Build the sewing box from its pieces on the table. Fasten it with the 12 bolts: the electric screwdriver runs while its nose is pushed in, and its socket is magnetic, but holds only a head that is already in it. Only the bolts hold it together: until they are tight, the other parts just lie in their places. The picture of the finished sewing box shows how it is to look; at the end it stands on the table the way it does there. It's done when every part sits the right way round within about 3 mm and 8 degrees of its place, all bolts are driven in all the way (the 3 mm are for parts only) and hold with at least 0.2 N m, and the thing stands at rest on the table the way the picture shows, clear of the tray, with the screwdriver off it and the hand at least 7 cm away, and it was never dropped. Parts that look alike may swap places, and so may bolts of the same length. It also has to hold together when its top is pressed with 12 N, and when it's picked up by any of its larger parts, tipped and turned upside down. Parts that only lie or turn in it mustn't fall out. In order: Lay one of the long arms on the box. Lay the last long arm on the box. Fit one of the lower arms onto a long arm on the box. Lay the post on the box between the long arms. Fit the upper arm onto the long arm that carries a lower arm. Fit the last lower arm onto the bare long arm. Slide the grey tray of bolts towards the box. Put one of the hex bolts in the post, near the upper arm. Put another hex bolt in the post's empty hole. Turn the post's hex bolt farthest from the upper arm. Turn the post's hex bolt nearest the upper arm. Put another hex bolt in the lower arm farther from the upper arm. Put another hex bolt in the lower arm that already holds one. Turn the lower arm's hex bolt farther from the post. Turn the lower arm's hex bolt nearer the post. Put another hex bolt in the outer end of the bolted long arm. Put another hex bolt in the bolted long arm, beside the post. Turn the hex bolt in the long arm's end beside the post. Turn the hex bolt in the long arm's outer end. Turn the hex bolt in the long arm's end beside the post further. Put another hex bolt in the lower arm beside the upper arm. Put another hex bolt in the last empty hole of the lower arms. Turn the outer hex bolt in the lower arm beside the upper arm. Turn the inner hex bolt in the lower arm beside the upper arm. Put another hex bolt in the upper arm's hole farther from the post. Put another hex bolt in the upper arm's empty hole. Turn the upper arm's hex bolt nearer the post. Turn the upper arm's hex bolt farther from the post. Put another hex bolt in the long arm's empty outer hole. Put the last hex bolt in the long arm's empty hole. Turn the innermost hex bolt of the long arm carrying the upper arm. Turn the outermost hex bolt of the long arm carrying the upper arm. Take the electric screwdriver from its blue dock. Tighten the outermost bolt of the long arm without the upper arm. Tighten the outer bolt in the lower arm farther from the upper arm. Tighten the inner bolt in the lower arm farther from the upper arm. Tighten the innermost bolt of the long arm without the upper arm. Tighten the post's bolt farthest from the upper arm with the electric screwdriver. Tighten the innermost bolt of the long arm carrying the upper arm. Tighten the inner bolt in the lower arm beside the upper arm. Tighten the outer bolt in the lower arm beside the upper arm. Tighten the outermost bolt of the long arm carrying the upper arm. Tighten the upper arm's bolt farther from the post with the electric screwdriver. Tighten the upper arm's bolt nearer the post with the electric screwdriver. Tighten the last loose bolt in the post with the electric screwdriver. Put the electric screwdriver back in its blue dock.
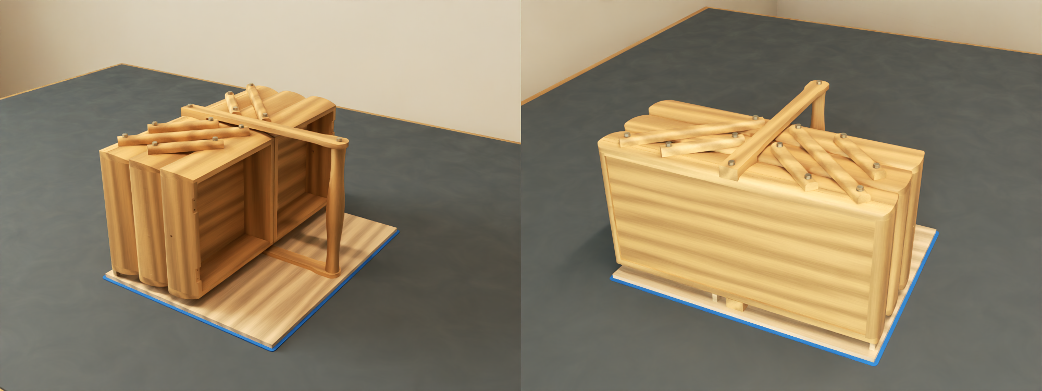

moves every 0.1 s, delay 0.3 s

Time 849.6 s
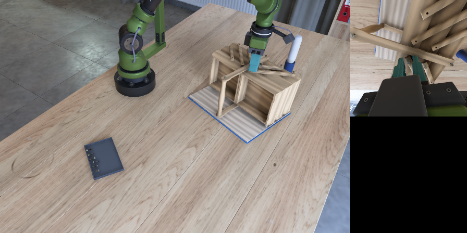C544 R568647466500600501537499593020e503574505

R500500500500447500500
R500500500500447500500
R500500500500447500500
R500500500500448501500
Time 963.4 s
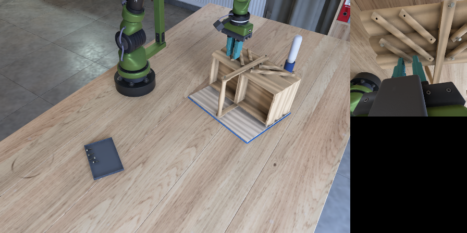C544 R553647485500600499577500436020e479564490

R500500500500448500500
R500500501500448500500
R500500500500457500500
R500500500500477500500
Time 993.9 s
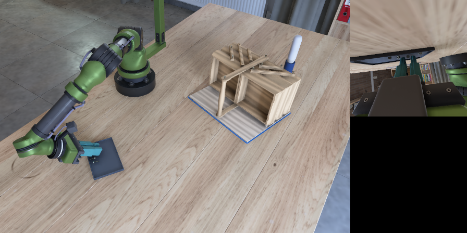C544 R438688408564561546442499581011e452615427

hold
hold
R500501500500500500488
hold
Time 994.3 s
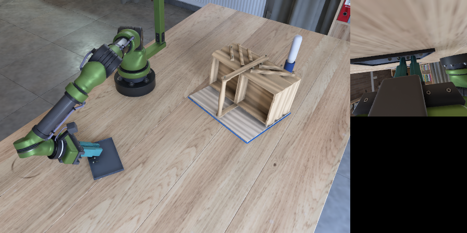C544 R438689408564561546442500582011e452615427

hold
hold
hold
hold
hold
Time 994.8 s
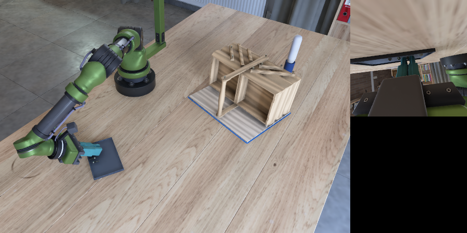C544 R438689408564561546442500582006e452615427

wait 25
R500498501
R500493501
R504485499499498501500
R510478498498495502500
R520477497497491503500
R531480495495487505500
R537484494493484506500
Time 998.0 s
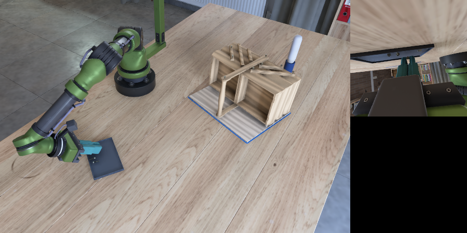C544 R439686408564562546441500581006e453613428

R537485494493483506500e543485512
R537485495493483506500
R538483497493483505500
R538482499492484504500
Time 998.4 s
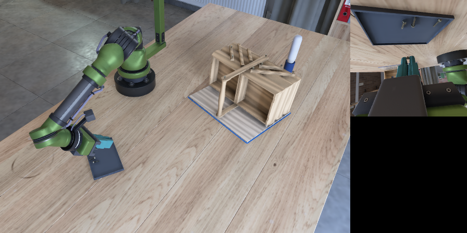C544 R451677406550570551428501569006e466604432

R538482501492484504500
R538482503491484504500
R538483504491484504500
R538483506491484503500
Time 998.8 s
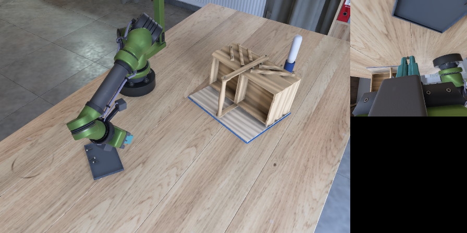C544 R467670405531579553413501549006e482597439

R539483508492483502500e523486531
R539483509491483502500
R539484510491483501500
R538484512491484500500
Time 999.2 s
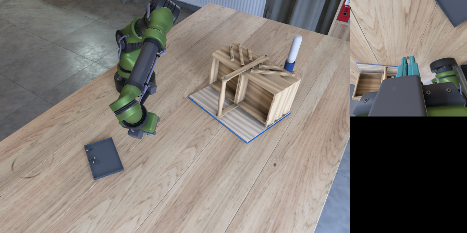C544 R483663407514587547404501527006e493589452

R537483515491484500500
R536483516490484499500
R536484517491484499500
R536484519491484498500e501488533
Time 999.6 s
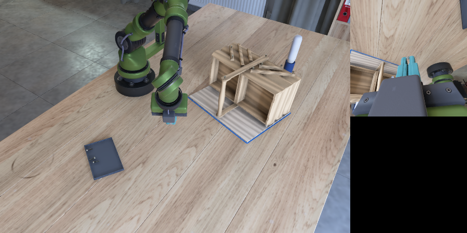C544 R500656411502593537400501502006e500583466

R536484521491483497500
R535484522491483497500
R534485524491484497500
R533487525492484496500
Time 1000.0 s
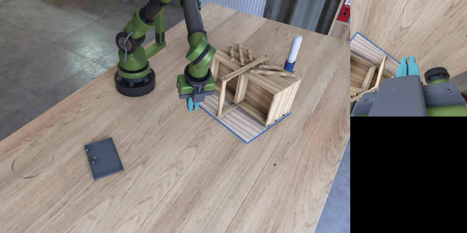C544 R515648419496597523403501478006e501577480

R532490526492484495500
R532492528492483495500
R531495530492483494500e486492521
R529496531493484494500
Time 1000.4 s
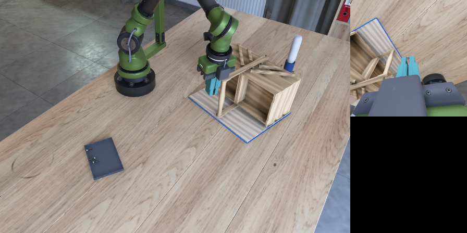C544 R530642429497600509411501454006e497571493

R527497533493484494500
R526497534494484493500
R525497536494483492500e474491501
R524498538495483492500e473491495
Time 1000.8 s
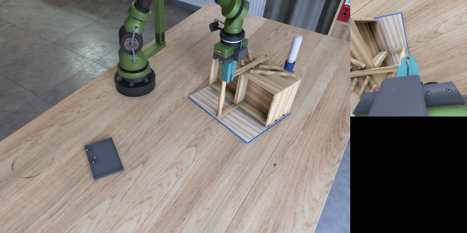C544 R543640441504600497425501434006e491568501

R522498538495484492500
R520499539495484492500e479495494
R519500541496483491500
R517499541497484490500
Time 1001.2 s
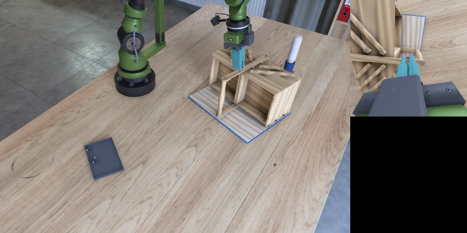C544 R554639457517598490444501417006e480564503

R515500544498484490500
R513499544499483490500
R512499544500483491500
R510500540500485491500
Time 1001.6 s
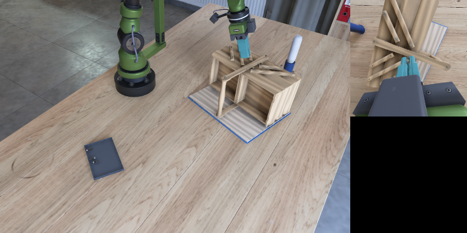C544 R562638474532594490466501406006e472562501

R508502535500487492500
R505504524500491494500
R503508512
R501508504500499499500
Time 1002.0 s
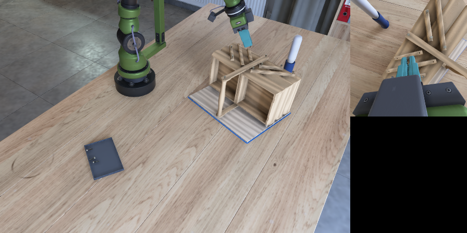C544 R567638492546589498489503401006e468561501

R500504501500499500500
hold
hold
hold
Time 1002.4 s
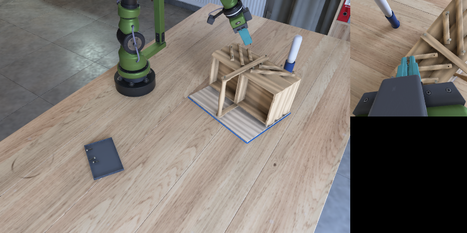C544 R569641499551586502498503400006e468561502

R500500500
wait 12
R500501500
R500504500
R500507500
R500507500
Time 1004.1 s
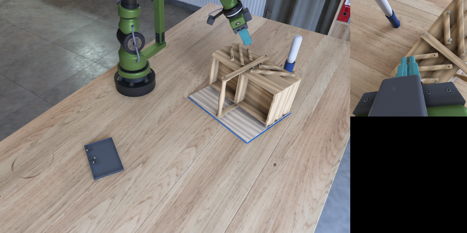C544 R569641499551586502498504400006e468561501

R500507500
R500506500
R500505500
R500503500
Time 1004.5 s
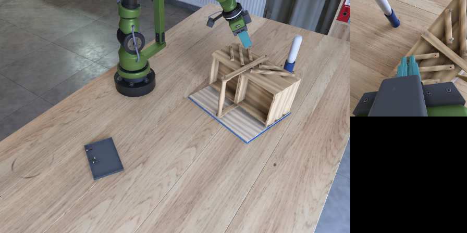C544 R569644499551586502498503400006e469561502

hold
hold
hold
hold
